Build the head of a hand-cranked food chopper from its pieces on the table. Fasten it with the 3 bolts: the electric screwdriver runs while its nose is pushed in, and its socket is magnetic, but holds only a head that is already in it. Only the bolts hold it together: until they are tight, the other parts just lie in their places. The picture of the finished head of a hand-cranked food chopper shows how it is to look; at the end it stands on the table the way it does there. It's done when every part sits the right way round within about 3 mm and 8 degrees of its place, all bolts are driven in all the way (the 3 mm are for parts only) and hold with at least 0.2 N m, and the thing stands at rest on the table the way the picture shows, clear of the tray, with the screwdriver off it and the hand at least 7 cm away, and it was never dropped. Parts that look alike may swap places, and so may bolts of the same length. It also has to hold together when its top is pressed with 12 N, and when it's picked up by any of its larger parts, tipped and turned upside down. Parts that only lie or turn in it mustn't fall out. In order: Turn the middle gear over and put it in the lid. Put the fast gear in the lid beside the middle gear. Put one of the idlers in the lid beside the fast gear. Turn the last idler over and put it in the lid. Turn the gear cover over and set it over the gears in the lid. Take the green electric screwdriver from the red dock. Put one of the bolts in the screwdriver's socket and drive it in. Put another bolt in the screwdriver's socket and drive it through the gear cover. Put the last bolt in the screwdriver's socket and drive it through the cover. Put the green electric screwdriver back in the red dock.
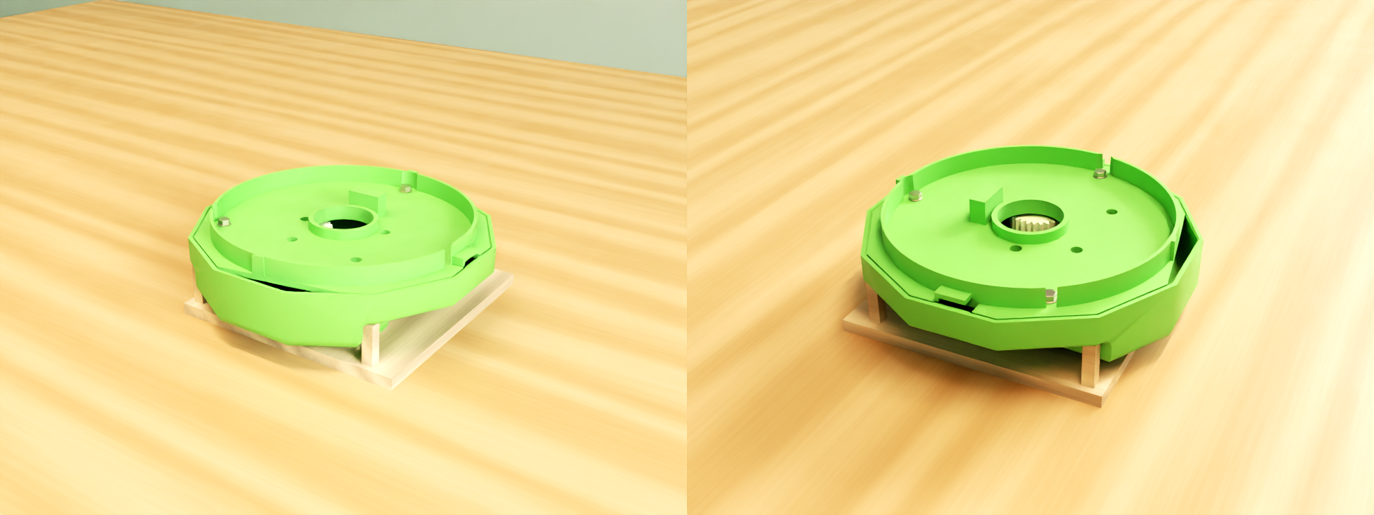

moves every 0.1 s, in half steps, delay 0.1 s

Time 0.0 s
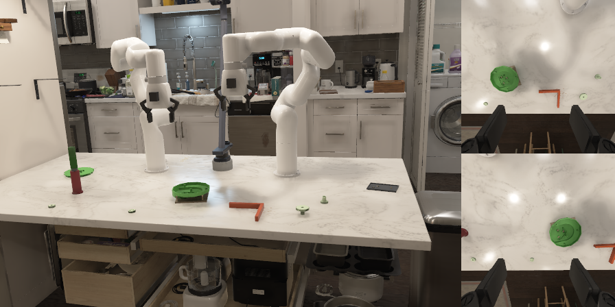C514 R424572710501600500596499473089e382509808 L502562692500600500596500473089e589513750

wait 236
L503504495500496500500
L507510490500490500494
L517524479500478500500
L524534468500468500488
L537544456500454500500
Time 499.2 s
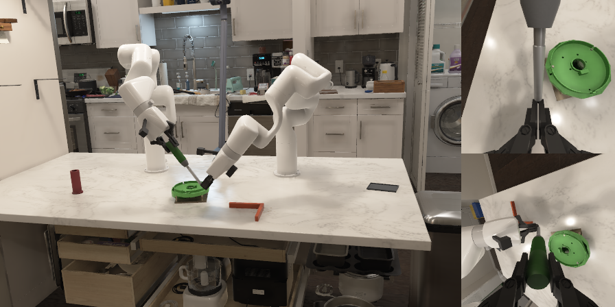C514 R439588665557580480426560531030e401508778 L470625656438577517527500596002e573525704

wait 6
L500500500
L500498500500500500514
L500498500500500500503
hold
hold
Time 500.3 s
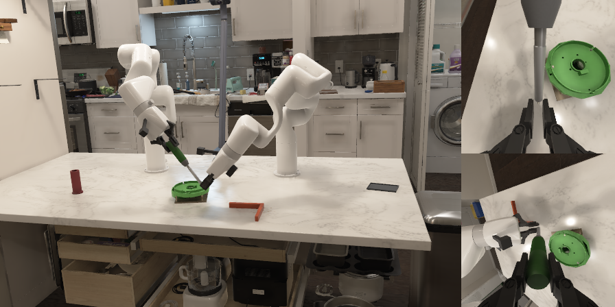C514 R440588664557580480426560531030e401508778 L470625655438577517527500596008e574525704

hold
hold
hold
hold
hold
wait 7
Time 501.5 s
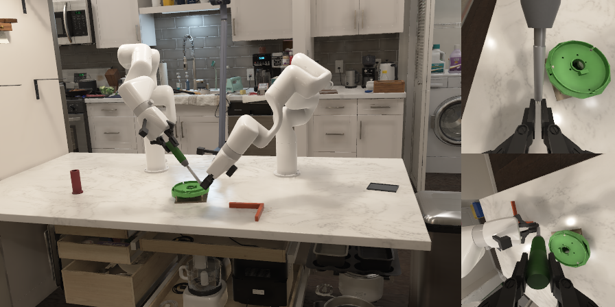C514 R439588664557580480426560531030e401508778 L470625655438577517527500596008e574525704

hold
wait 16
R498494501
R494490502
R492482502498498501500
R493478504497494503500
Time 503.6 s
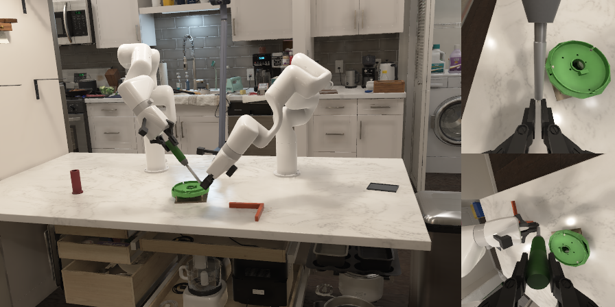C514 R438586665557580480426560530030e401508779 L470625655438577517527500596008e574525704

R498470509492484509500
R503466512487474512500
R515470516482464518500
R524480518479456521500
R530488518476450524500 L502498499
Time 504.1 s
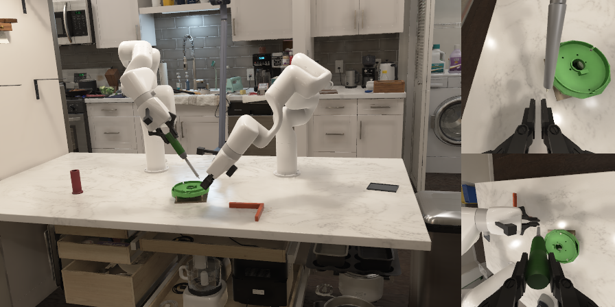C514 R441580668550585484414552503030e401508782 L470625655438577517527500596008e574525704

R528494519478448523500 L504496499
R529496521479450523500 L508492498
R524498518481450522500 L506490500499504498500
R528498519481446522500 L501488504501510498500
R531500520483442521500 L490490509501518496500
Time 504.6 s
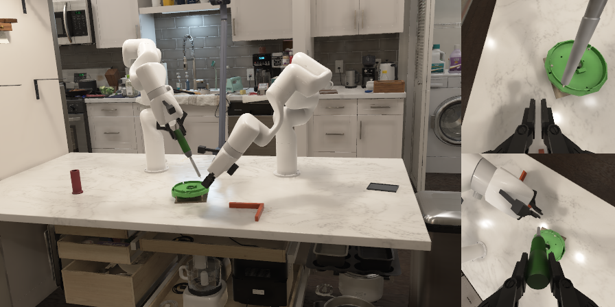C514 R448579673538592488416529454030e403507783 L471623656439577519530500595008e574524705

R528496517485442521500 L482494516500526494500
R528496519487442520500 L469498523502536491503
R531498520487440520500 L455502532504548491503
R528498519489442520500 L446504536506554492503
R530498518493444519500 L445504539507554494496
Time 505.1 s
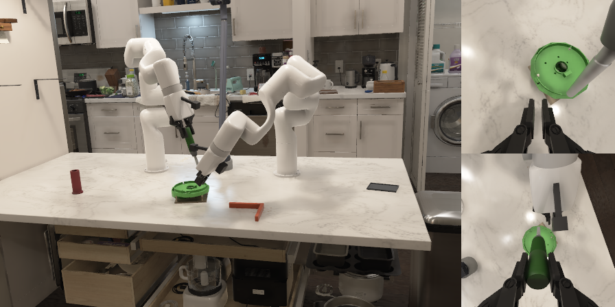C514 R456579678525597494448508415030e404508782 L461623662455580540561495579011e565530697

R528496517492444517500 L448506538507550496500e438546458
R528498517494442516500 L453508539508544500500
R530502518496440516500 L459512539508536500500
R530504518498442515500 L467514537506526500500
R523508514499452513500 L474512533504518501500
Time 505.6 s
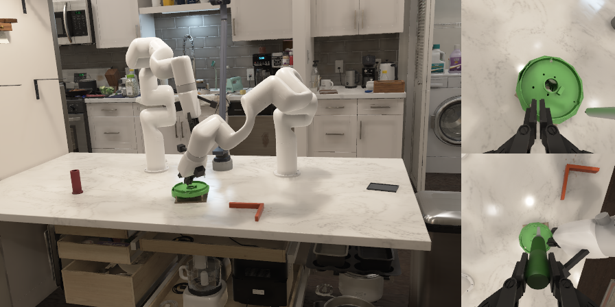C514 R464580683511599499502499400030e407509778 L450625673474577559586490551004e552541689

R520514511501462510500 L484512525
R513520509500474508500 L490510517502502499500
R506522505499484504500 L493508512
R503518503 L495506506
R501514502
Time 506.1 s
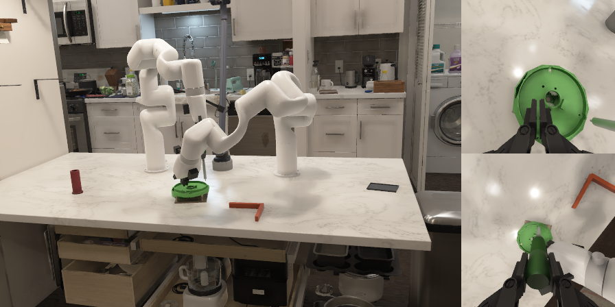C514 R466584685506600500519499402030e408510776 L447628676476576560587489549004e550543688

R500506500500500500500
hold
hold
hold
hold
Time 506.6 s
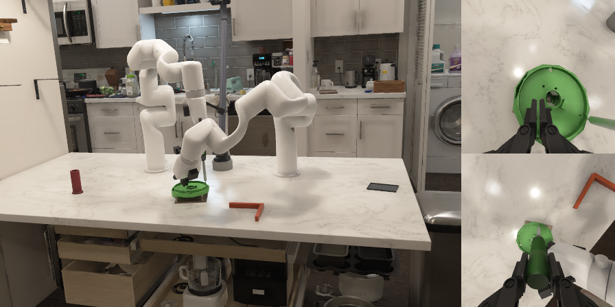C514 R466585685506600500519499402030e409510775 L447628676476576560587489549004e550543688

L501500502e493492506
Le478476519
Le463464531
Le457462538
Le457466538
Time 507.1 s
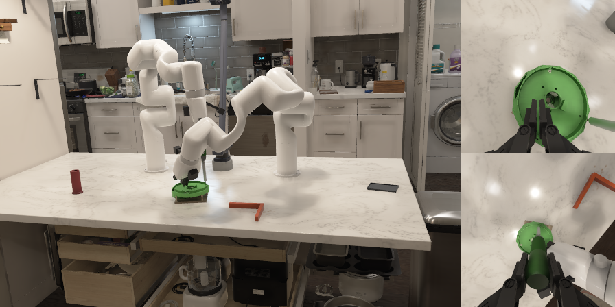C514 R466585685506600501519499402030e409510775 L448628677476576560587489549004e544537693

Le465474531
hold
hold
hold
hold
L500500500
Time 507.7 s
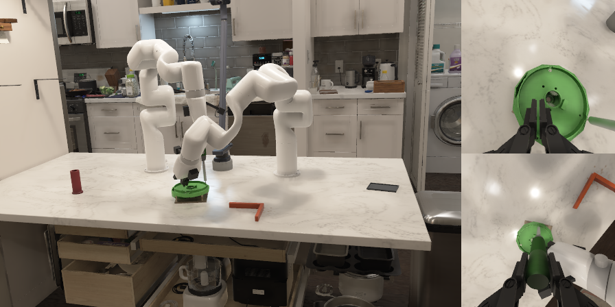C514 R466585685506600500519499402030e408510775 L447628676476576560587489549004e539534697

hold
hold
hold
hold
hold
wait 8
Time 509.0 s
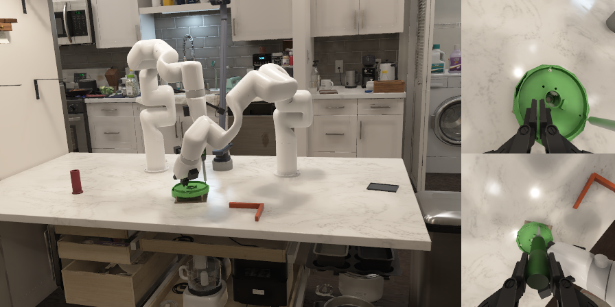C514 R466585685506600500519499402030e409510775 L447628676476576560587489549004e540534697

hold
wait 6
L500502500
L500504500
L500508500e507508490
L500510500
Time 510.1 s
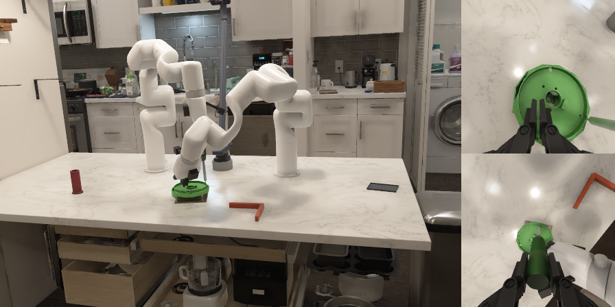C514 R466585685506600500519499402030e409510775 L447628676476576560587489549004e540534696

L500514500e509512487
L499512502
L500512500e509512489
L500508500
L500504500e510510491
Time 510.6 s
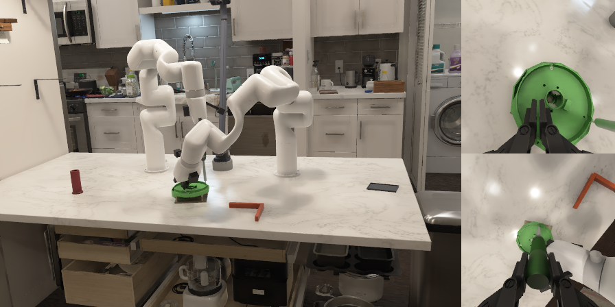C514 R466585685506600500519499402030e408510775 L447631677476576560587489549004e542537693

L502502499
hold
hold
hold
L499500498
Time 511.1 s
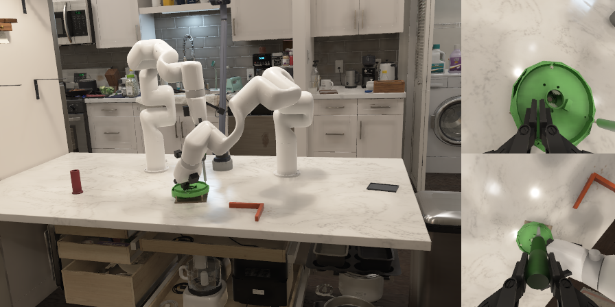C514 R466585685506600500519499402030e409510775 L448632677476576560587489549004e543538692

hold
L500504500
L500508500
L500510500
L500512500
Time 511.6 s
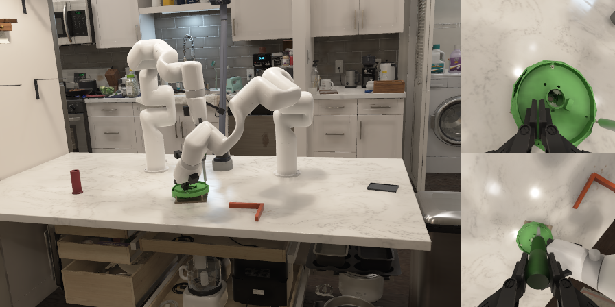C514 R466585685506600500519499402030e409510775 L447632676476576560587489549003e543538692

hold
L502510501
hold
hold
hold
hold
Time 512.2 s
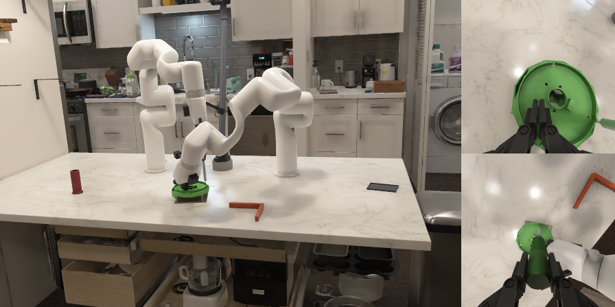C514 R466585685506600500519499402030e409510775 L447632676475576560587490549003e543538692

Le545544462
hold
hold
hold
hold
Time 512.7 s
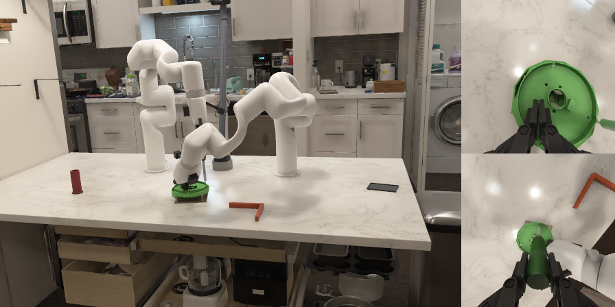C514 R466585685506600500519499402030e408510775 L447632676475576560587490549003e548544687

hold
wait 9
R500500500
R501502502
R499506502
R499508502
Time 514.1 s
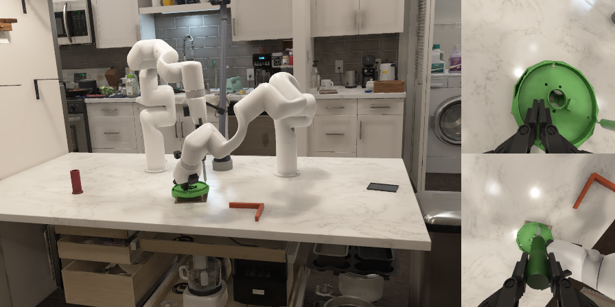C514 R466586685506600501519499402030e408510776 L447632676475576560587490549003e548544687

R498508501
R498510501
R496510501
R496510501
hold
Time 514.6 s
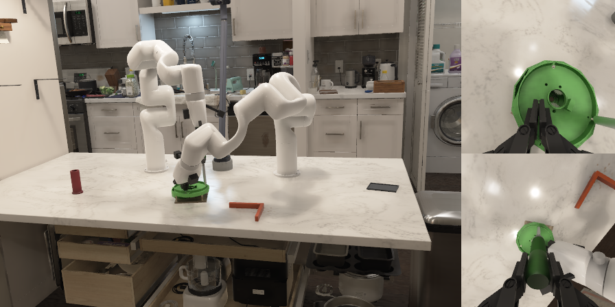C514 R465589685506600501519499402030e408510776 L447632676475576560587490549003e548544687

R500500500
R500500500
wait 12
R500498500
hold
hold
hold
hold
hold
hold
R500500500
R500502500
hold
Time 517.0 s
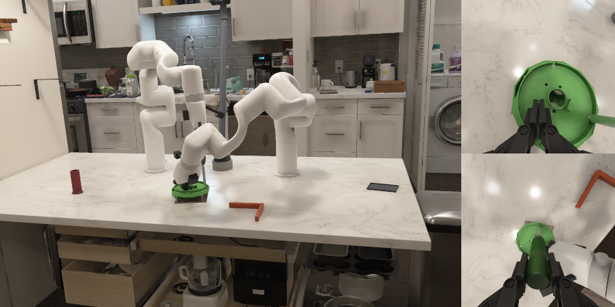C514 R465590685506600500519499402030e408510776 L447632676475576560587490549003e548544687

R500502500
R500502500
R500504500
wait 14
R502502501
R505502503
hold
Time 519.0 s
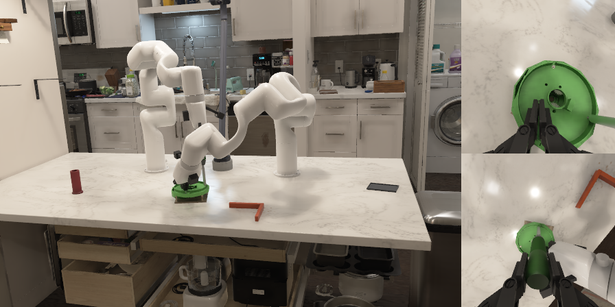C514 R465590685506600500519499402030e408510775 L447632676475576560587490549003e548544687

R505500503
hold
R502496499
R500500500
R498502499
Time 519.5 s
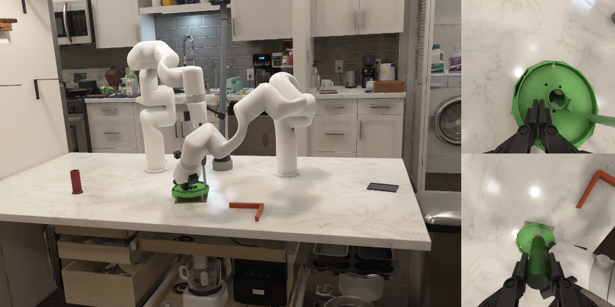C514 R466591686505600500519499402030e409510775 L447632676475576560587490549003e548544687

hold
R500502500
hold
hold
hold
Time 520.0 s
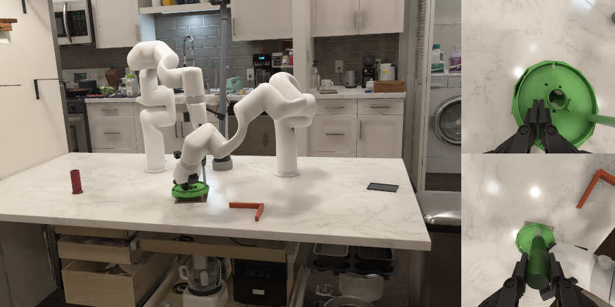C514 R466591686506600500519499402030e409510775 L447632676475576560587490549003e548544687

hold
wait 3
R500498500502500499500
hold
hold
R500502500
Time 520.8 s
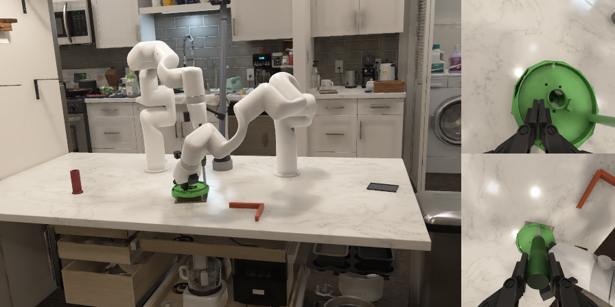C514 R466591685506600500519499402030e409510775 L447632676475576560587490549003e548544687

R500506500
R500512500
R501516502
R501516502
R499514502
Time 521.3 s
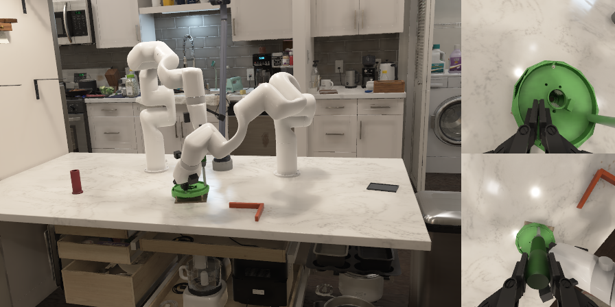C514 R466592685505600501519500402030e409510775 L447632676475576560587490549003e548544687

R499514502
R499514502
R499516502
R499516502
hold
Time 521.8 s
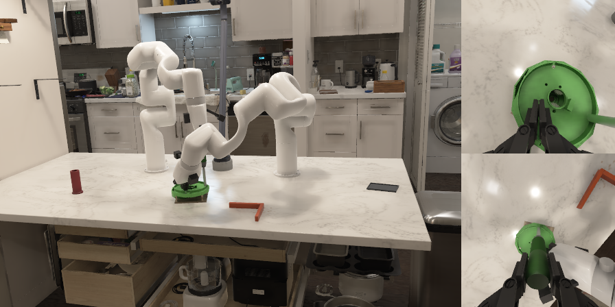C514 R466592685506600501519500402030e409510775 L447632676475576560587490549003e548544687

R499516502
R499516502
hold
hold
hold
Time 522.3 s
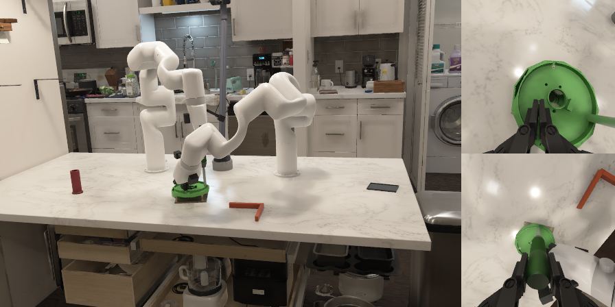C514 R466593685506600501519499402030e409510774 L447632676475576560587490549003e548544687

R497516503
R497518503
hold
hold
hold
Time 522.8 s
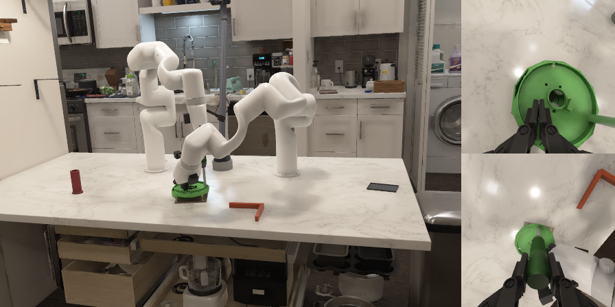C514 R466593685506600500519499402030e409510775 L447632676475576560587490549003e548544687

hold
hold
hold
hold
R499518504
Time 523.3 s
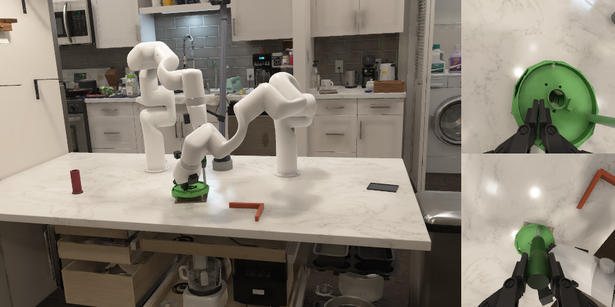C514 R466593685506600500519499402030e409510775 L447632676475576560587490549003e548544687

hold
hold
hold
hold
hold
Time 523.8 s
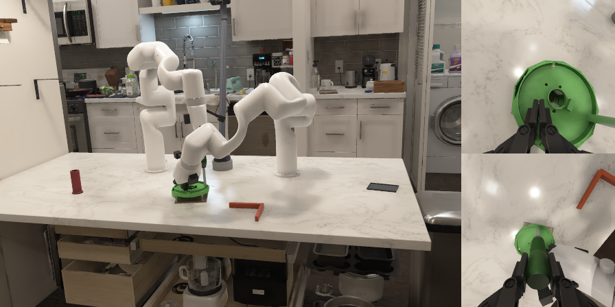C514 R466593685506600500519499402030e409510775 L447632676475576560587490549003e548544687

R497516503
hold
hold
R497518503
hold
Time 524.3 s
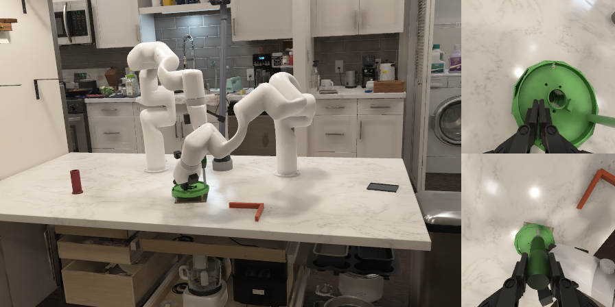C514 R466593685506600500519499402030e409510774 L447632676475576560587490549003e548544687

hold
hold
hold
hold
hold
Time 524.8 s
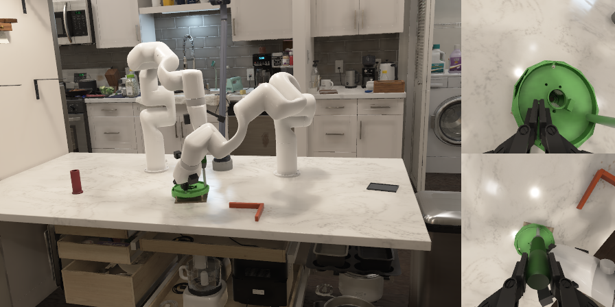C514 R466593685506600500519499402030e409510774 L447632676475576560587490549003e548544687

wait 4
L504512501
L504514501
hold
hold
hold
L504516501
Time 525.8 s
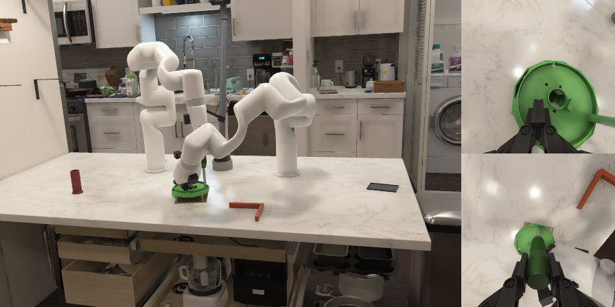C514 R466593685506600500519499402030e409510774 L447632676475576560587490549000e548544687

hold
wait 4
R497514505502500499500
R495510504501500498500
R491504505
R490500503503500495500
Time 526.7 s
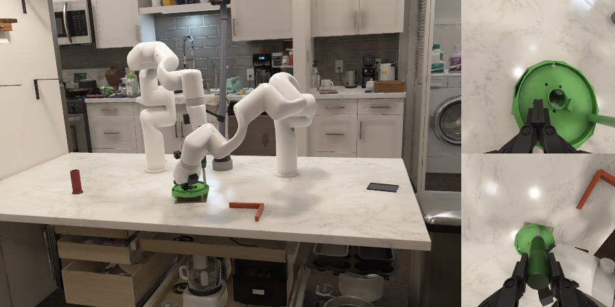C514 R465593685507600500519499402030e408510775 L447632676475576560587490549000e548544687

R488496503503500495500
R488494503503500495500
R491490505501500496500
R494486502
hold
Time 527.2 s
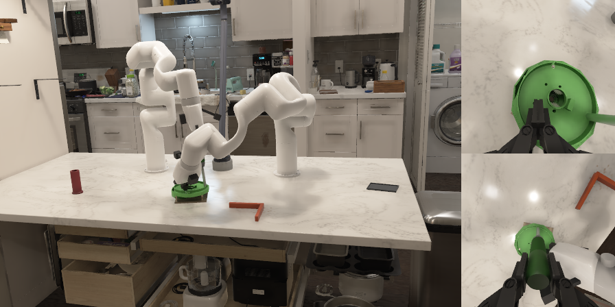C514 R463592686512599500519497402030e407509778 L447632676475576560587490549000e548544687

R499492498502500501500
hold
hold
hold
R500498500
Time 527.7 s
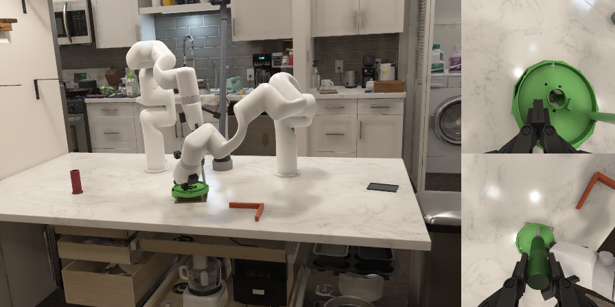C514 R463591686511599501519499402030e407509777 L447632676475576560587490549000e548544687

R500490500
R500482500
R499470498
R498466501
R498470501
R500478500 L504516501
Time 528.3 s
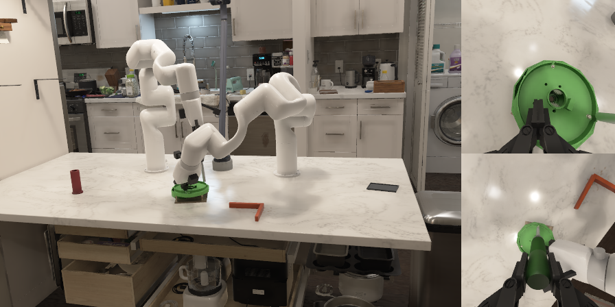C514 R463585686511599500519498402030e407509779 L447632676475576560587490549000e548544687

hold
hold
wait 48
L504514501499500498505
hold
L504512501499500498504
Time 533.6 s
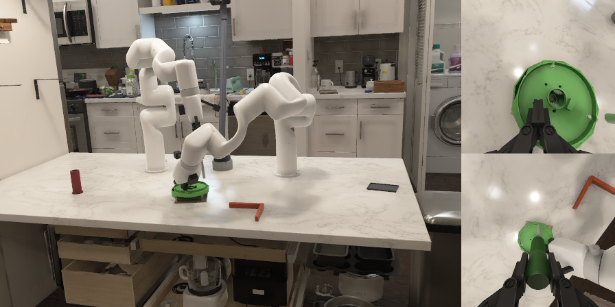C514 R463583686511599501519499402030e407509779 L447632676475576560587490549000e548544687

L504508501
L504502501
R492496502500502500500 L506494498
R482494503500506500500 L507484494500500500500
R464490506500512500500 L509474481
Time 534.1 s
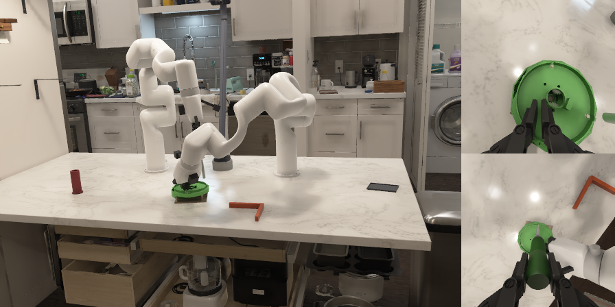C514 R462583686511599500518498402030e406508780 L448631676476576560587489549010e549543687

R450490513502518501500 L512468469500500500504
R430484518502524501500 L523470464499498496500
R419482521502528501500 L533470461498494494510
R406480521502532501500 L546468466497488488500e519466522
R399482525503534503500 L564466469493480481513
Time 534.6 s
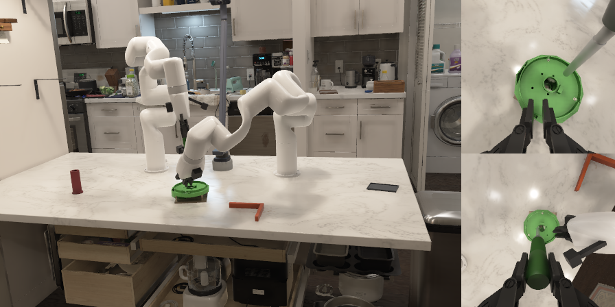C514 R443579690510599500495500400030e403506791 L455623667476578558584487553020e552539690

R403486526503532503500 L576468482489474476500
R405486523503532503500 L588470493487468470513
R403486524502534501500 L592470494485464471500e526420582
R400486527502534501500 L593470496485464471513
R398486528501534502500 L594468494483462471500
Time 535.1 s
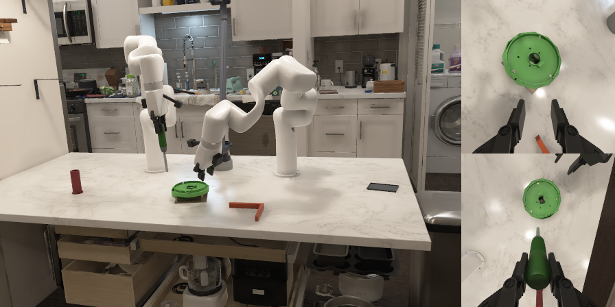C514 R418576697508600499466502406030e401507803 L476615664482589542561477576045e560521707

R395486526503536503500 L598464494483458471511e494434614
R397484524503536503500 L594462496483458476500
R400488521502534501500 L594466496483460478506
R402488520501534502500 L595468497484460480500
R400484523501536504500 L591466499480458481500e436486625
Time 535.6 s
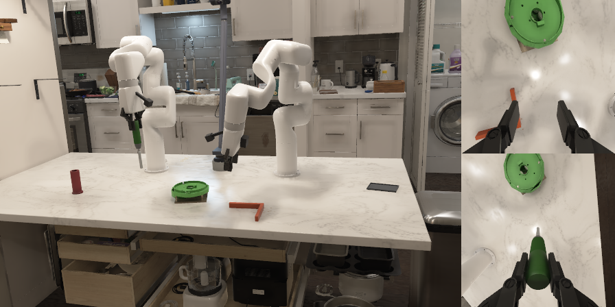C514 R394574703507600499441503419030e401507810 L499607663489597523527480594060e553507739

R402484522501534504500 L593470498480458483500
R398486523502534501500 L590468495479458483500
R398486523501534502500 L576472497482466487500
R397488526501536502500 L560476499485472490500
R405490525501534502500 L539484499492482494500
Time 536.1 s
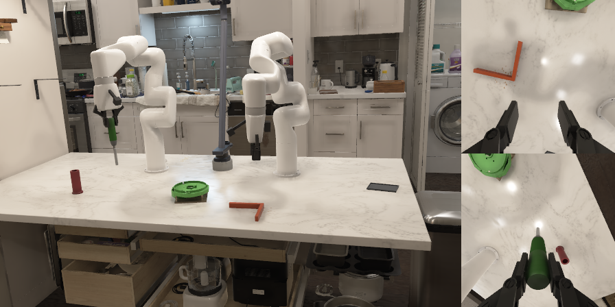C514 R365570709504600498417502444030e401508810 L522599663498600503489497599060e539509763

R405490525501534502500 L525490499494488495500
R403490526501532502500 L515496500
R401494525501534502500
R400496523501534502500 L500500500500500500500
R403498524501534502500
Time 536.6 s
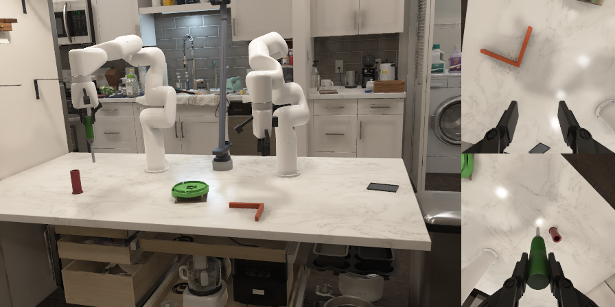C514 R340568716502600497404501472030e399507805 L526597662500600500483500599060e538511766

R415496523501528502500
R432498518501522502500
R453498510501516502500
R471498506500512500500
R488498501
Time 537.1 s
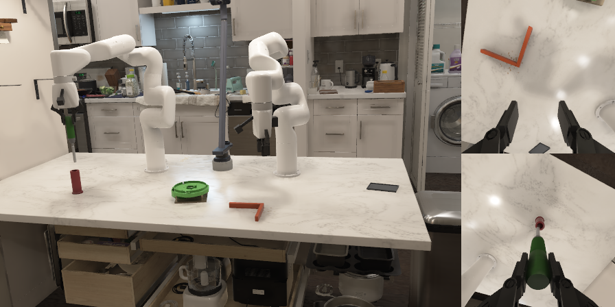C514 R324568720501600497400501490030e396506799 L526597662500600500483500599060e538511766

hold
hold
hold
hold
R500498500
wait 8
R500502500
R502506499498500501500
